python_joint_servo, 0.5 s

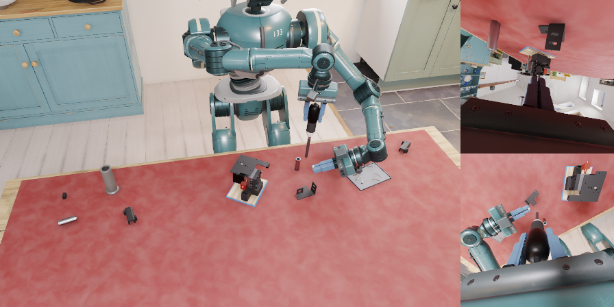R joints 107 -5 -90 66 -74 96 -88, 456 95 316, 0 0 -100, -34 -94 0, 34. L joints 43 37 -47 71 120 -79 89, 486 127 109, -17 -90 -40, 98 -19 3, 3. Torso joints 386. Base. Camera 1342 -315 1029, -73 12 -68, 17 99 -1
right.servo_j([1.862, -0.089, -1.566, 1.150, -1.300, 1.668, -1.538])
right.gripper.move(0.034)
left.servo_j([0.752, 0.647, -0.824, 1.232, 2.089, -1.387, 1.553])
left.gripper.move(0.003)
torso.move(0.386)
base.move(0.000, 0.000, 0.000)

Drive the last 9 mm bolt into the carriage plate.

right.servo_j([1.832, -0.090, -1.584, 1.165, -1.322, 1.635, -1.529])
right.gripper.move(0.000)
left.servo_j([0.652, 0.656, -0.817, 1.317, 2.104, -1.314, 1.562])
left.gripper.move(0.006)
